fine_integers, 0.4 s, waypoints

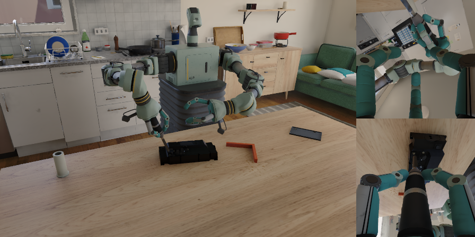R 525 -407 169, -6 38 -92, -77 57 29, 24, tips 0 -21 145, 17 9 145, -17 9 145. L 532 -276 212, -26 -95 -15, 96 -26 -2, 54, tips 0 35 146, 30 -17 146, -31 -17 147. Base. Camera 1375 -708 625, -83 38 -41, 42 91 -1
52495,-40700,16931,-12814,26884,5740,2365,0,-2103,14529,1727,926,14512,-1664,886,14496,53182,-27645,21240,15210,11862,-13330,5386,0,3485,14632,2999,-1747,14637,-3080,-1710,14673,0,0,0

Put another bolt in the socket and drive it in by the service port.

52479,-40253,18331,-12857,27031,5584,866,0,65,13383,-698,-737,12813,729,-669,12885,53186,-27719,21231,15185,11861,-13368,5418,0,3467,14629,2920,-1820,14524,-3047,-1709,14592,2,41,1
